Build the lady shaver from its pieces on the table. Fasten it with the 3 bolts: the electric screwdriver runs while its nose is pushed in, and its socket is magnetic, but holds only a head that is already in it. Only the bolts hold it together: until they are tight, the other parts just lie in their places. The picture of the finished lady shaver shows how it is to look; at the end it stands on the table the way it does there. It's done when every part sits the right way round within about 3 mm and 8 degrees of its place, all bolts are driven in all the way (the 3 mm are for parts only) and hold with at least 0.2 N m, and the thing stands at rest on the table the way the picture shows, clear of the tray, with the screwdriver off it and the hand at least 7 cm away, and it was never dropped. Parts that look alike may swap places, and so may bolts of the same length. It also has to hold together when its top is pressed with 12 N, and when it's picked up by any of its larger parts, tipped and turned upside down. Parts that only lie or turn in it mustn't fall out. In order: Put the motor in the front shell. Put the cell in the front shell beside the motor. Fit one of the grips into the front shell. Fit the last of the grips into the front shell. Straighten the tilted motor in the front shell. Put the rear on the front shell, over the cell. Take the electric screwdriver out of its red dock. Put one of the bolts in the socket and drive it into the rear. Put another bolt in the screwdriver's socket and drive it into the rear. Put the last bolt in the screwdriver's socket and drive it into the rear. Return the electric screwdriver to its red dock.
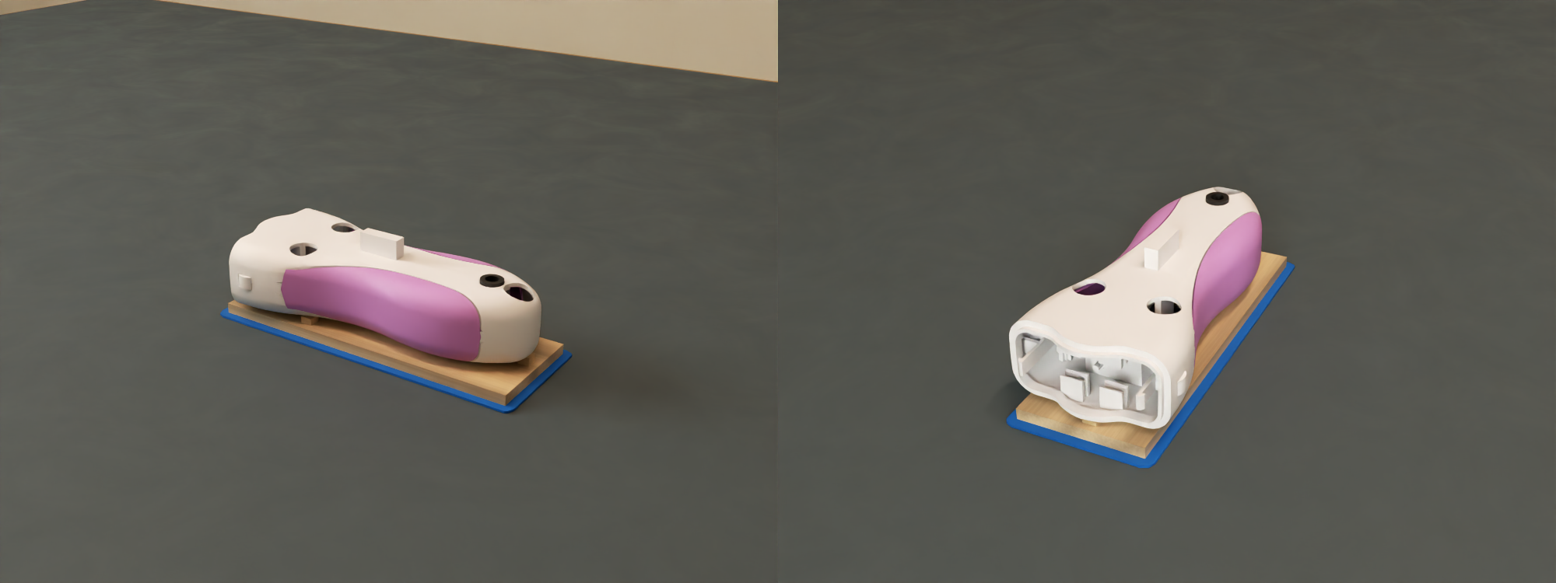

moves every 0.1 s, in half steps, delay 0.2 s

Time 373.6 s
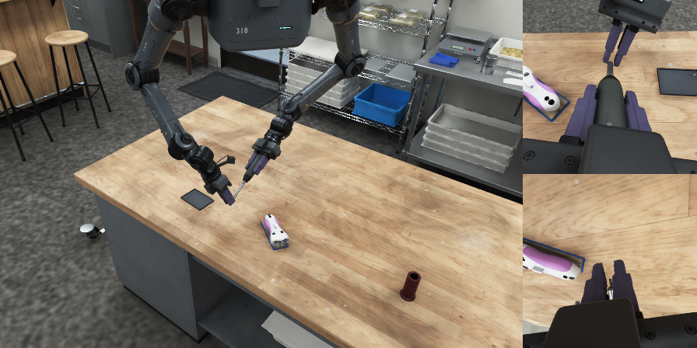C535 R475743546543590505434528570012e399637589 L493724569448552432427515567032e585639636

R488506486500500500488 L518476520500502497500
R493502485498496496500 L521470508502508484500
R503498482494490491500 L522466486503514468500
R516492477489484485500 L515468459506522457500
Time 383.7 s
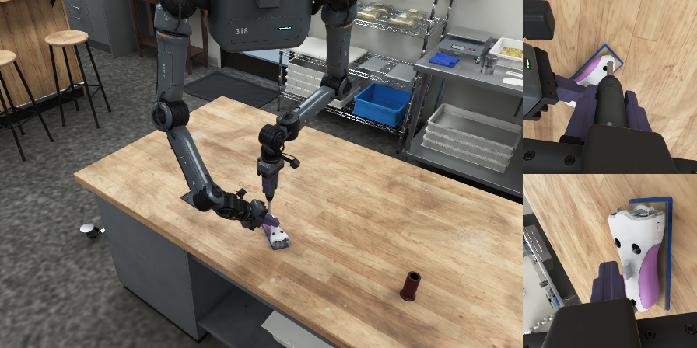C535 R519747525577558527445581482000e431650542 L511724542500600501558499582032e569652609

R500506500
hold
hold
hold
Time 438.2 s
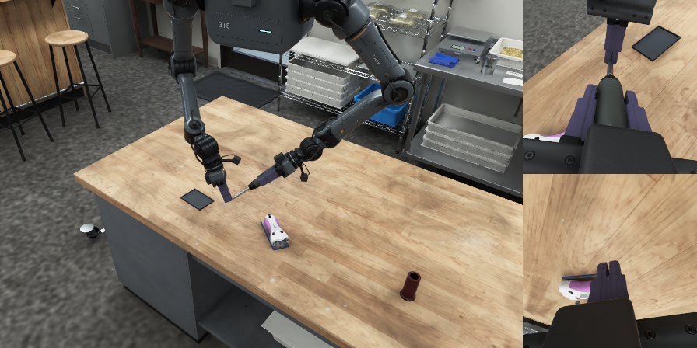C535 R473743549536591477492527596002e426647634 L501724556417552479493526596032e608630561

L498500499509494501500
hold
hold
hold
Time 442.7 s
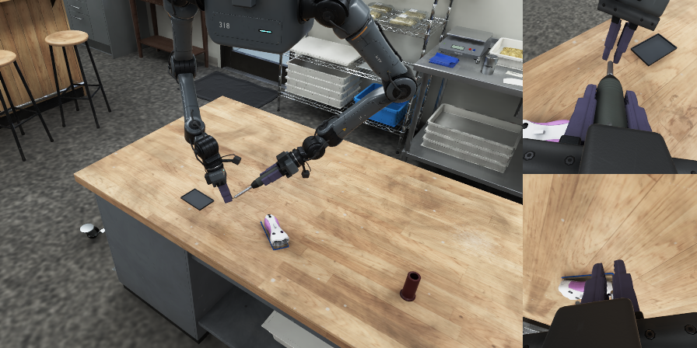C535 R473743549536591477492527596012e426647634 L504723557417552479485515598032e610629563

R483506493498500499488 L510472445478496479500
R494502491497498500500 L494478419473494469500
R508496489494496501500 L483482407472492463500
R536486484490494500500 L484482402474494457500
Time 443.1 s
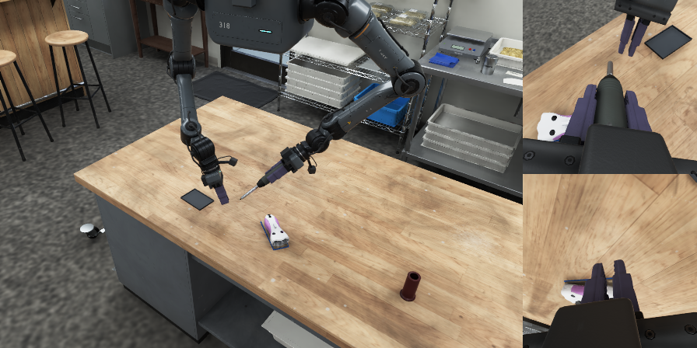C535 R469744547536590477492528596012e425647633 L508717549424559472486527595032e615623561

R560478481486492500500 L493480399478494452500
R577472479481490499500 L507476401486494448500
R582468475478488499500e515502496 L514472409494496444500
R586466476474486501500 L522474425508500441500
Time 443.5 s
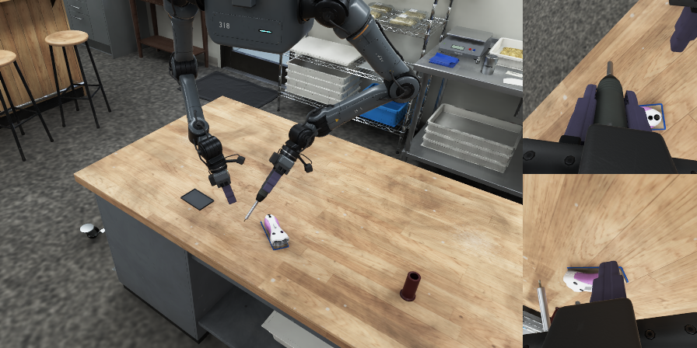C535 R479740544537588471487536592000e427648632 L506713527450575457494547588032e611628560

R585466477470484501500 L528476444524502443500
R574468482471484499500 L523480472530506458500e461532514
R555474485471484499500 L514484498531508473500
R546476491470484501500 L515490513532508479500
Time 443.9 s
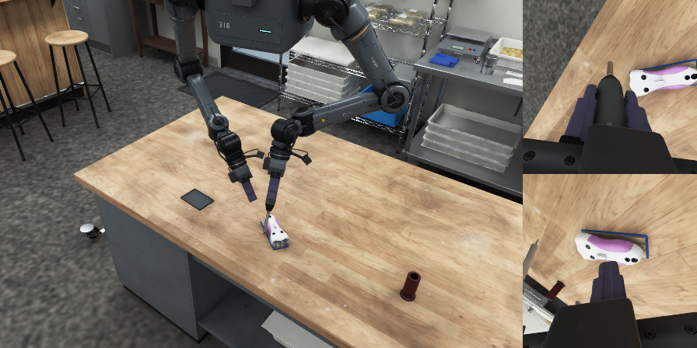C535 R498733539542581458477554581000e432648631 L512708513487593467514535593032e603635555

R534478497466482500500 L513498512532510483490
R516478499458476500500 L510510514531510491490
R503496502460478501500 L503528517524506497490
R503518500473486500500 L497544510512502501490
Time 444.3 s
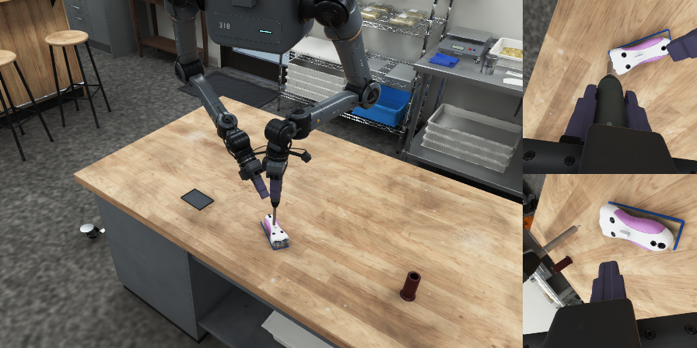C535 R507727536548568445467572561000e432649631 L515707515499600492524507597032e586643577

R511528491486492500500e499506470 L503546500503502500500
R512530487 L503540495
R509522491 L500526497
R504510498501500498500 L499510502
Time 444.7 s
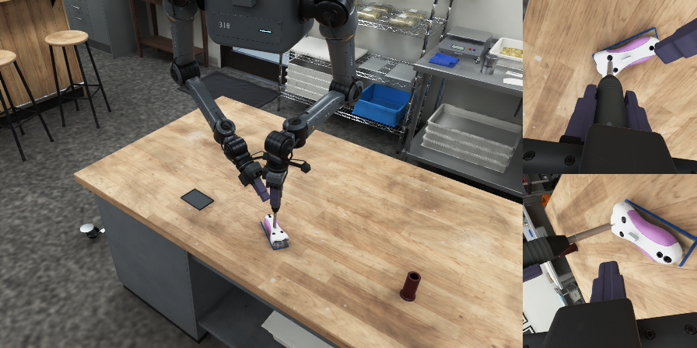C535 R508731535554558439461581543000e428649628 L515716517500600501527499596032e574645585

R500502500
hold
hold
hold
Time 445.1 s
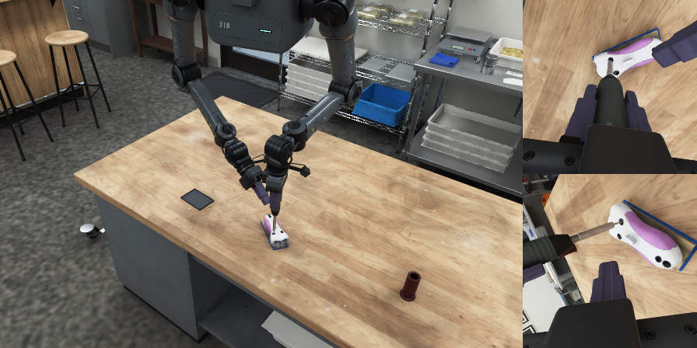C535 R509733535554558439462582543000e430650625 L515719517500600501527499596032e573645585

hold
hold
hold
hold
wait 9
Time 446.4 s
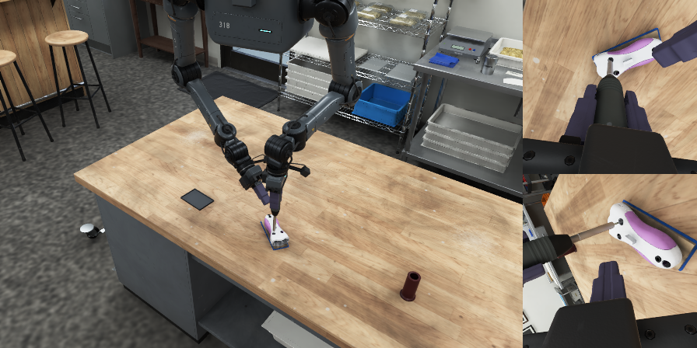C535 R509733535554558439462582544000e430650625 L515719517500600501527499596032e573646585

hold
hold
hold
hold
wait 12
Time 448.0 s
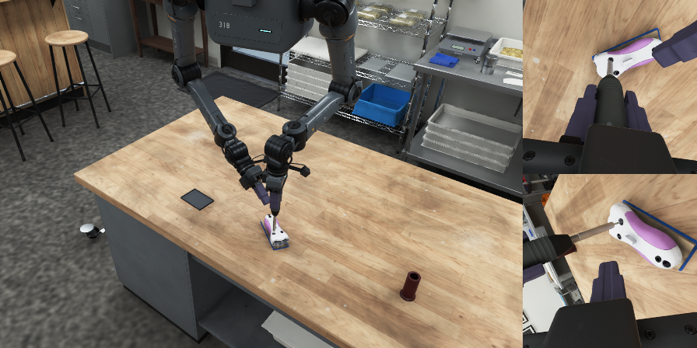C535 R509733535554558439462582544000e430650625 L515719517500600501527499596032e573646585

hold
hold
hold
hold
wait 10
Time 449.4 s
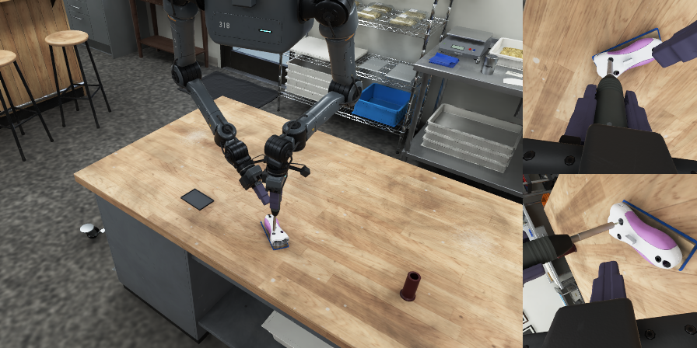C535 R509733535554558439462582544000e430650625 L515719517500600501527499596032e573646585

hold
hold
hold
hold
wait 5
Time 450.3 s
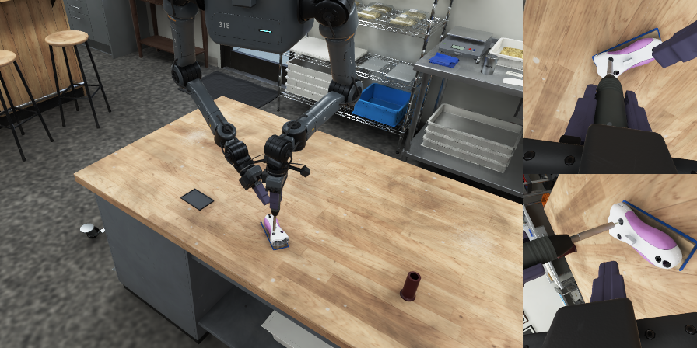C535 R509733535554558439462582544000e430650625 L515719517500600501527499596032e573646585

hold
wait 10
R501502498 L500500500
R506512492 L500510500
R510520485 L500518500
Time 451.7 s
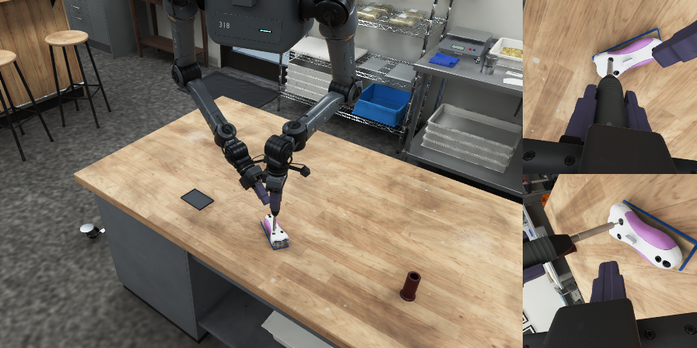C535 R509733535554558439462582544000e430650625 L515719517500600501527499596032e573646585

R514524480 L501514498
R515526479 L500506500
R515528479 L502502501
R516528482 L500502500
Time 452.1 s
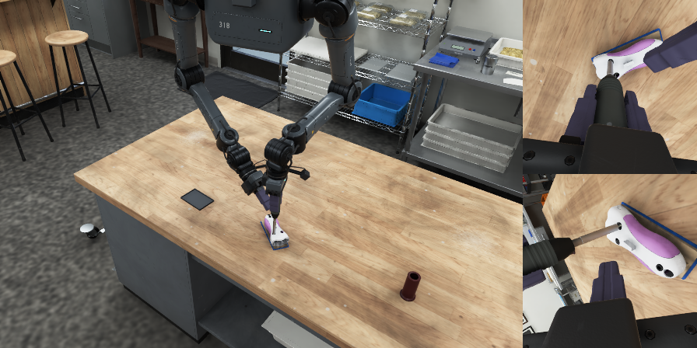C535 R512738531554558439462582543000e433651621 L515722517500600501527499596032e573646584

R514524488
R511518491 L498502499
R509516494
R507514493 L500502500
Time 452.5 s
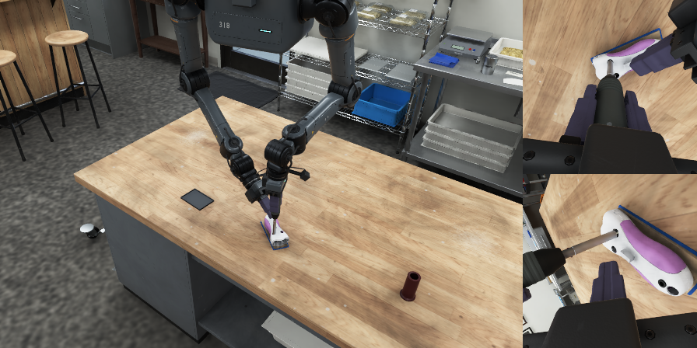C535 R515743528554558439462582543000e439652614 L515723518500600501527499596032e573646584

R506512492
R505512493 L499504502
R501512498 L499506502
R498508499
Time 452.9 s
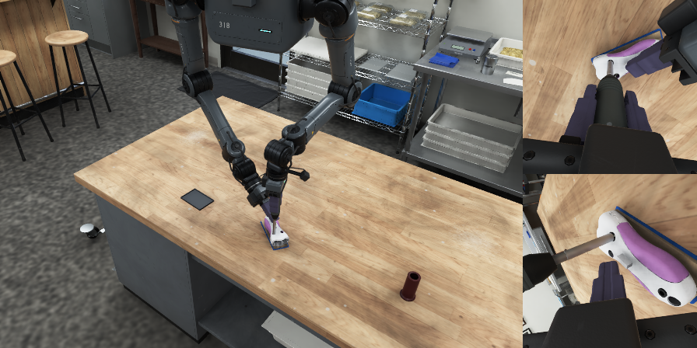C535 R517746526554558439462582543000e442652610 L515723517500600501527499596032e573646584

R498506499 L498500499
R500506500
L500498500
hold
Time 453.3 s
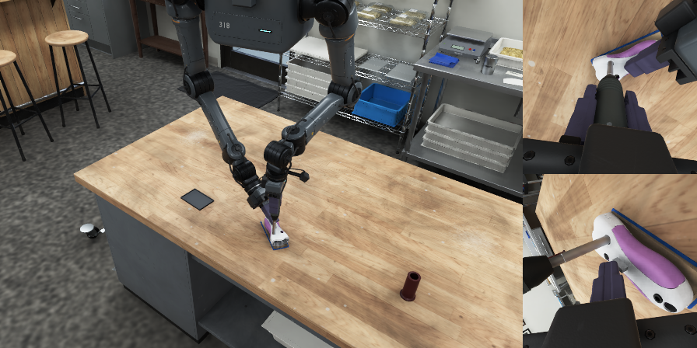C535 R516748526554558439462582544000e444652608 L515724517500600501527499596032e573646584

hold
hold
hold
hold
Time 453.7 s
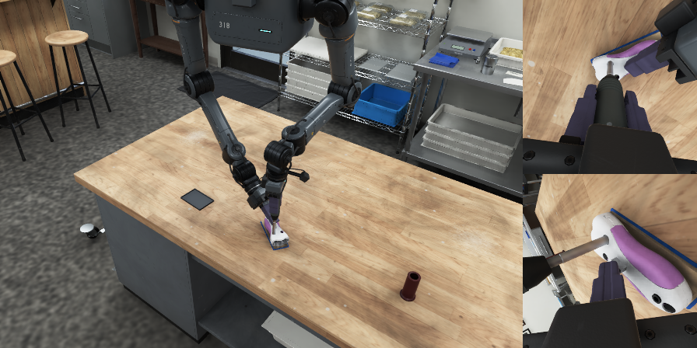C535 R516749526554558439462582544000e444652608 L515724518500600501527499596032e572646584

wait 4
L500500500
L500502500
L500504500
L498504499
L500504500
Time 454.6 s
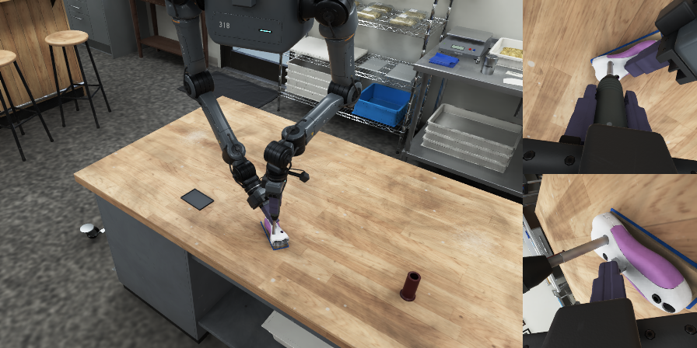C535 R516749526554558439462582544000e444652608 L515724518500600501527499596032e572646584

L500506500
L500508500
hold
hold
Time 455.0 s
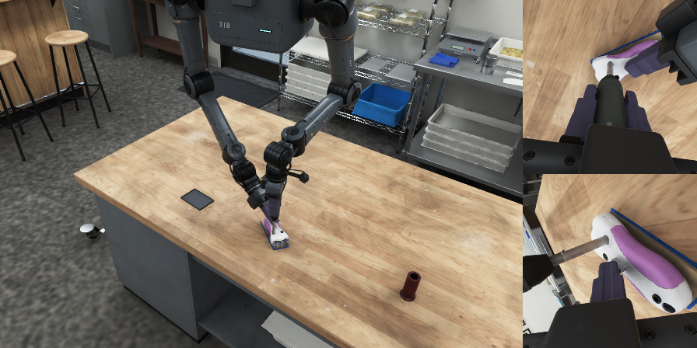C535 R517749526554558439462582544000e444652608 L515725517500600501527499596032e572646584

hold
hold
L499506502
hold
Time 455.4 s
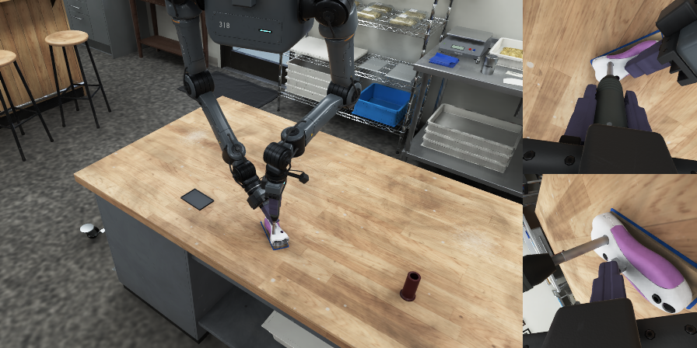C535 R517749526554558439462582544000e444652608 L515725517500600502527498596032e571646584

hold
hold
L499506502
L499506502
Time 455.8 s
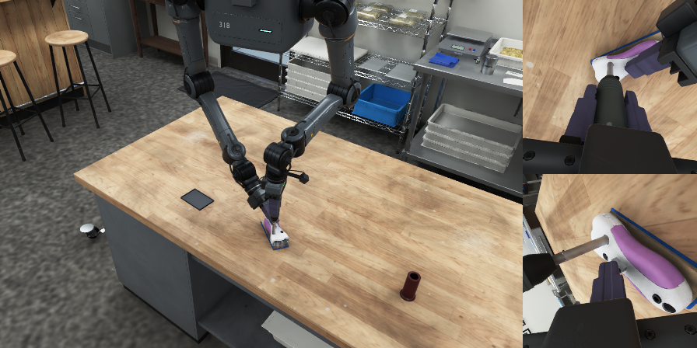C535 R517749526554558439462582544000e444652608 L515725517500600501526499596032e572646583

L502506501
hold
hold
L500506500
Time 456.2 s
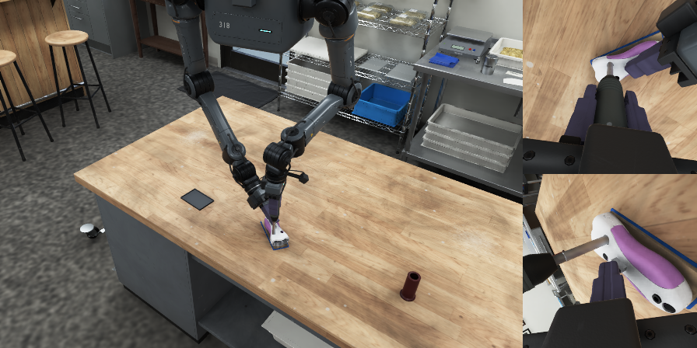C535 R517749526554558439462582544000e444652608 L515725517500600501527499596032e572646583

hold
L500506500
L499508502
L500508500
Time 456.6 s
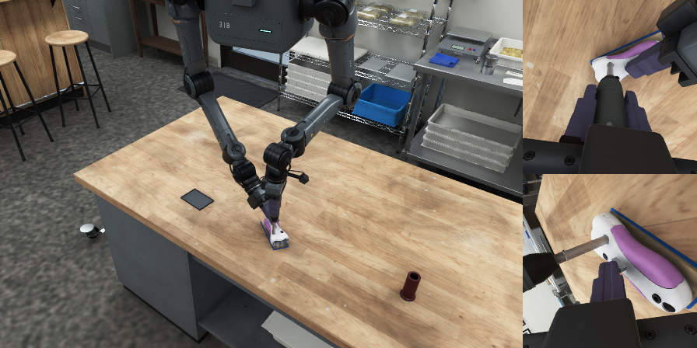C535 R517749526554558439462582544000e444652608 L515726517500600502527498596032e571646584

hold
hold
hold
L500508500
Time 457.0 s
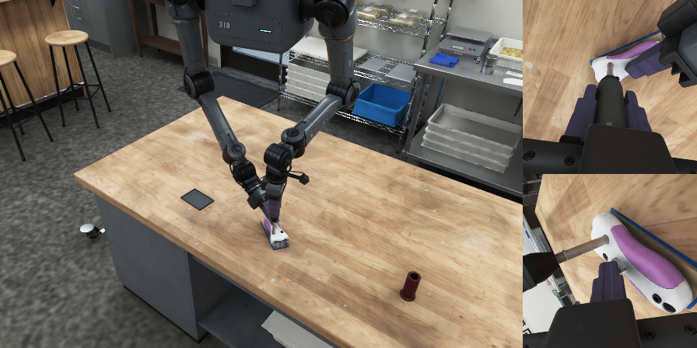C535 R517749526554558439462582544000e444652608 L515726517500600502526498596032e572646583

hold
hold
L500508500
hold
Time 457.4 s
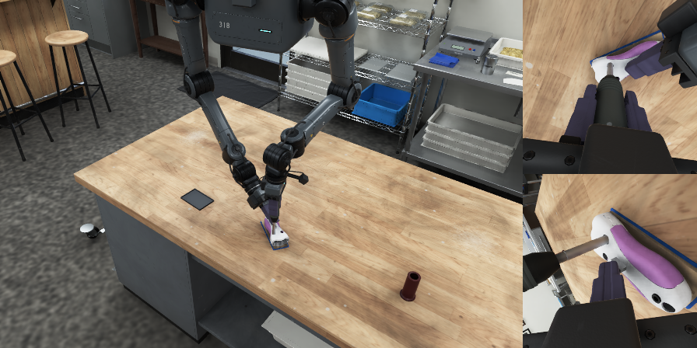C535 R517749526554558439462582544000e444652608 L515726517500600502527498596032e571646584

hold
hold
hold
hold
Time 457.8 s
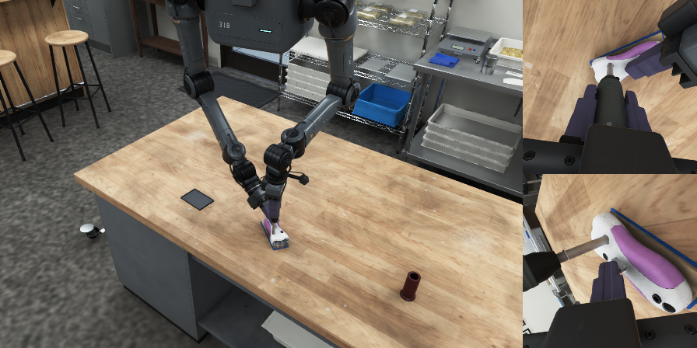C535 R517749526554558439462582544000e444652608 L515726517500600502527498596032e571646583

L501508498499500502500
hold
L501508498
R498500499
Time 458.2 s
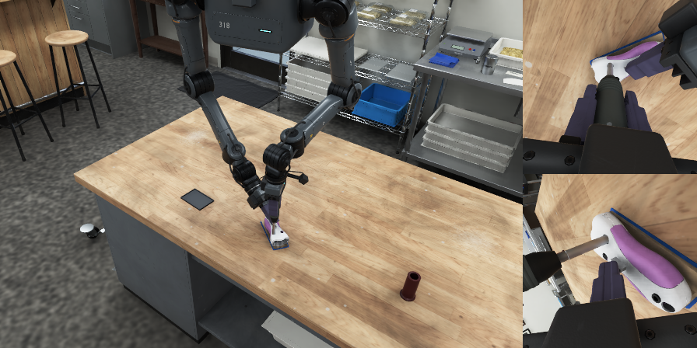C535 R516749526554558439462582544000e444652608 L515727518501600501527499596032e573646582

hold
L502508501
hold
hold
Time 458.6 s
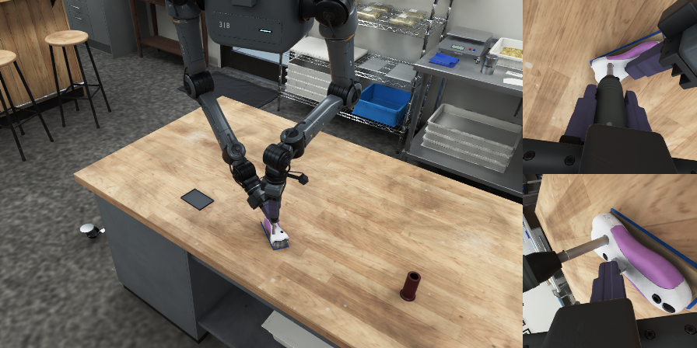C535 R516749526554558439462582544000e444652608 L515727517500600502527498596032e571646583

hold
hold
hold
hold
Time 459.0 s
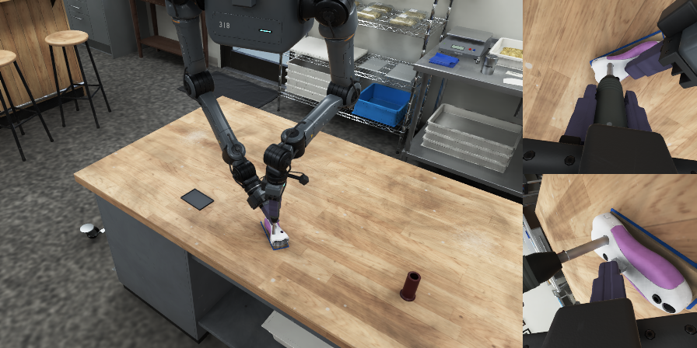C535 R516749526554558439462582544000e444652608 L515727517500600502526498596032e571646584

L500506500
L500502500
L501498498
L500496500
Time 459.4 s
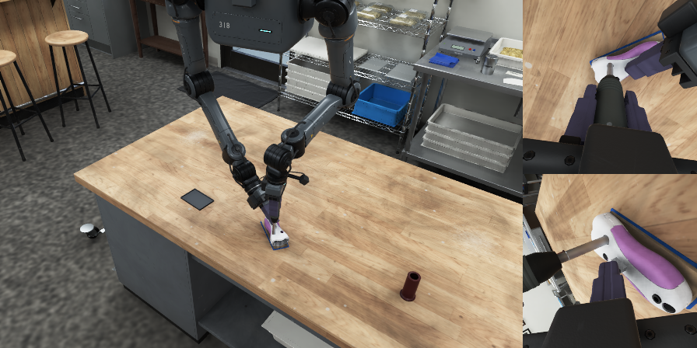C535 R516749526554558439462582544000e444652608 L515727518500600501526499596032e572646583

L501494498
L500494500
L500486500
L498476499
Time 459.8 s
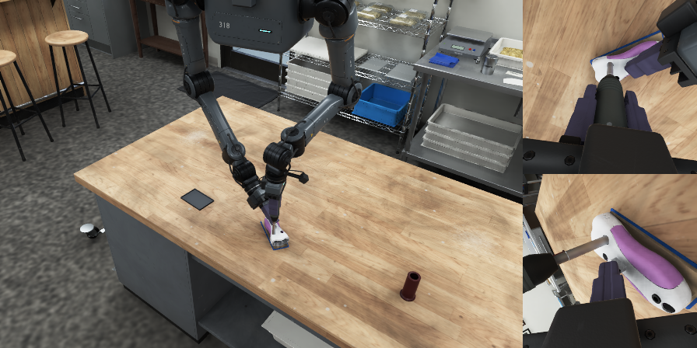C535 R516749526554558439462582544000e444653608 L515725518500600501527499596032e572646583

L498472499
L500472497
L500476500
hold
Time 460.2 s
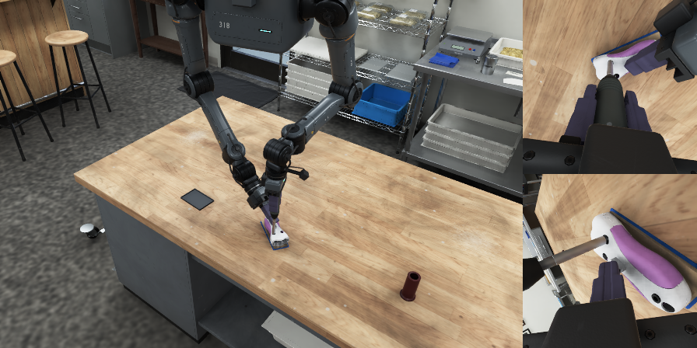C535 R516749526554558439462582544000e444652608 L515721517500600501527499596032e573646583

hold
hold
hold
hold
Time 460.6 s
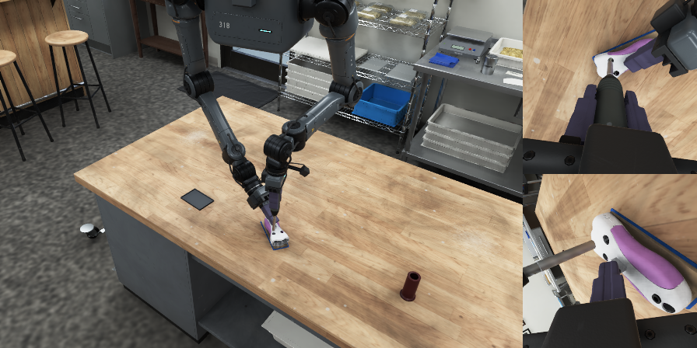C535 R516749526554558439462582544000e444652608 L515719517500600501527499596032e574646584

hold
hold
hold
hold
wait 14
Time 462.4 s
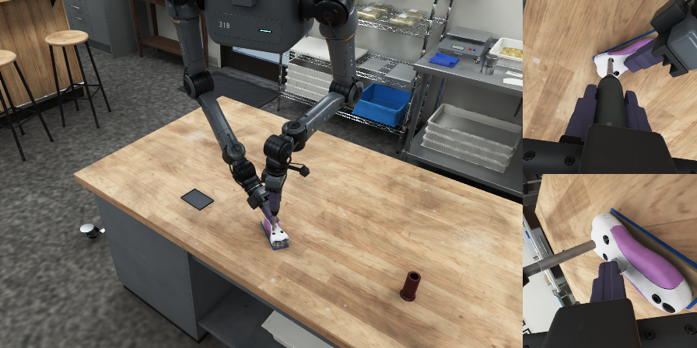C535 R516749526554558439462582544000e444652608 L515719517500600501527499596032e574646584

hold
hold
hold
hold
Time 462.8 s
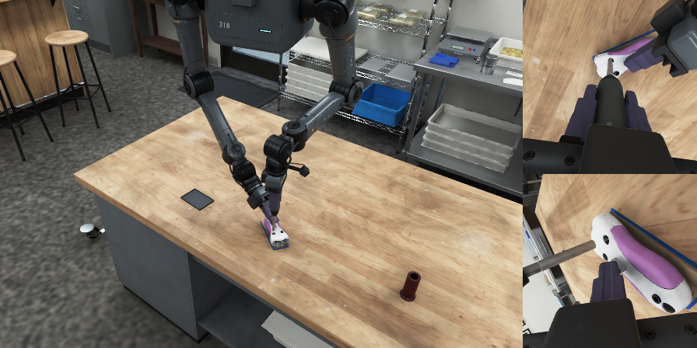C535 R516749526554558439462582544000e444652608 L515719517500600501527499596032e574646584

hold
hold
hold
hold
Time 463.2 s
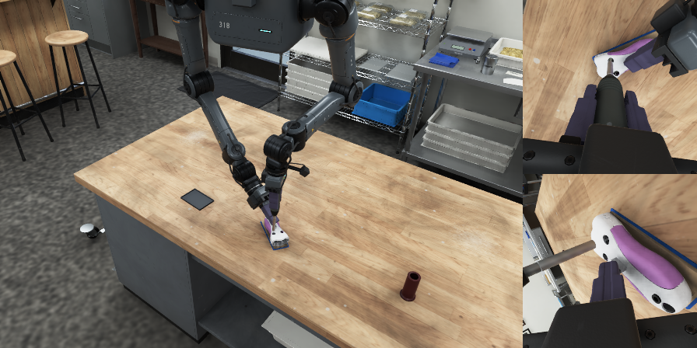C535 R516749526554558439462582544000e444652608 L515719517500600501527499596032e574646584

hold
hold
hold
hold
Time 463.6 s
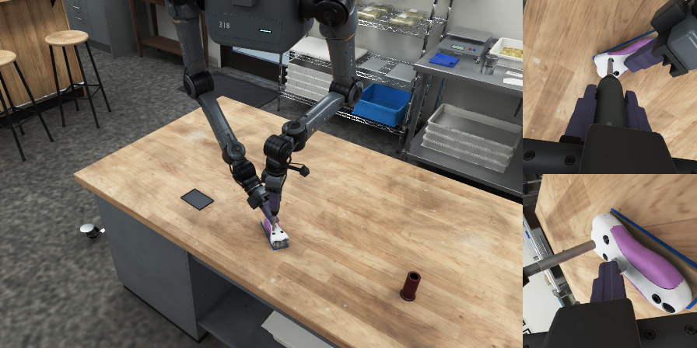C535 R516749526554558439462582544000e444652608 L515719517500600501527499596032e574646584

hold
hold
hold
hold
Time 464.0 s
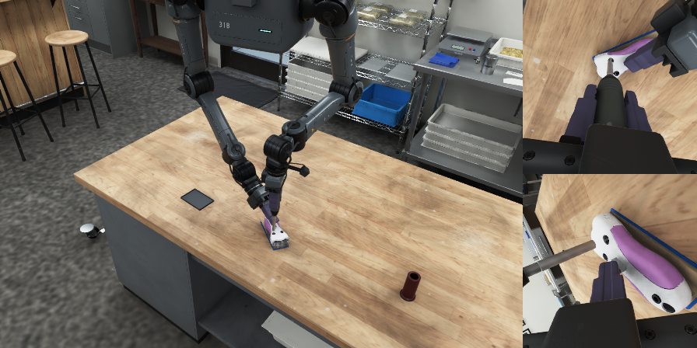C535 R516749526554558439462582544000e444652608 L515719517500600501527499596032e574646584

hold
hold
hold
hold
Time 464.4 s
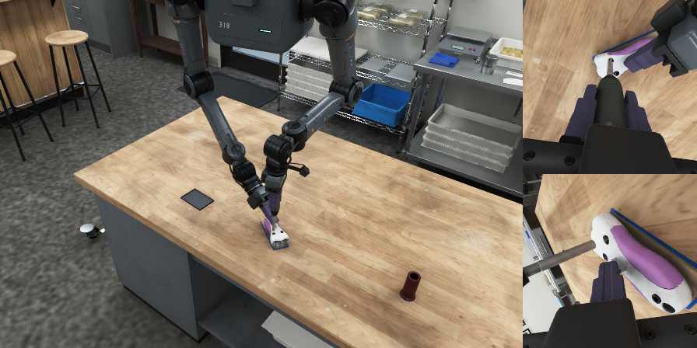C535 R516749526554558439462582544000e444652608 L515719517500600501527499596032e574646584

hold
hold
hold
hold
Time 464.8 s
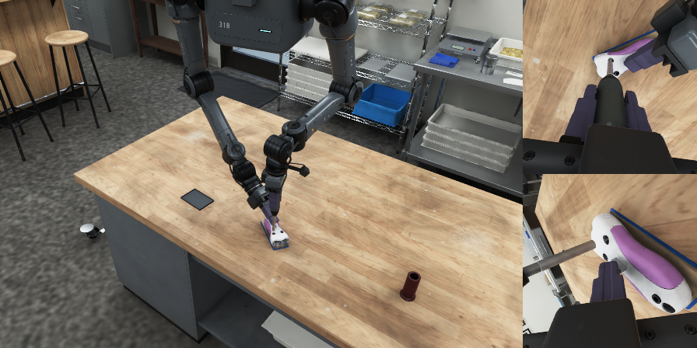C535 R516749526554558439462582544000e444652608 L515719517500600501527499596032e574646584

hold
hold
hold
hold
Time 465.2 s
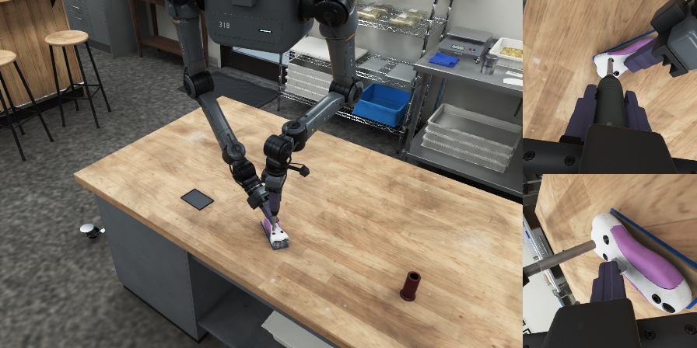C535 R516749526554558439462582544000e444652608 L515719517500600501527499596032e574646584

hold
hold
hold
hold
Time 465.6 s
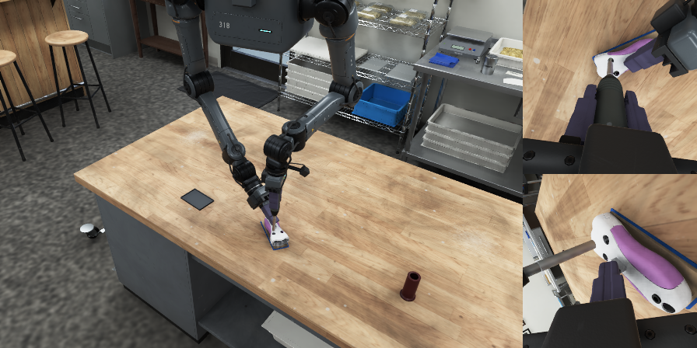C535 R516749526554558439462582544000e444652608 L515719517500600501527499596032e574646584

hold
L500496500
R499490502 L501482498
R494478505 L502462497
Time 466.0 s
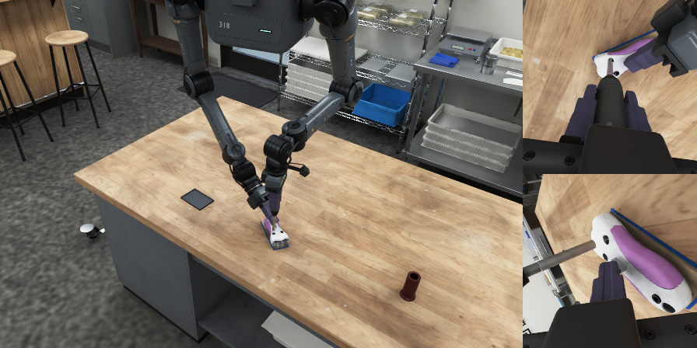C535 R516749526554558439462582544000e444652608 L515719517500600501527499596032e574646584

R490474510 L503444490
R490470515 L501436478500498500500
R484462523 L497444449500496500500
R476454530500500500540e456492552 L493458421500494500500
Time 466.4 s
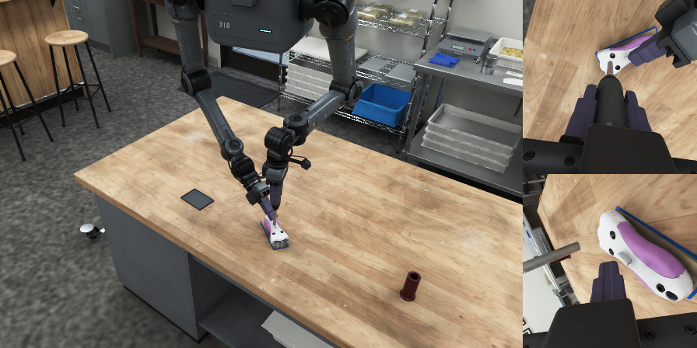C535 R515744528554558439462581544000e441652612 L515709516500600501526499596032e574645585

R465456529 L495466408500492500500e445528443
R455462525 L502470408500492500500
R440474526 L514472412500494500500
R423486526 L523474416498492499500
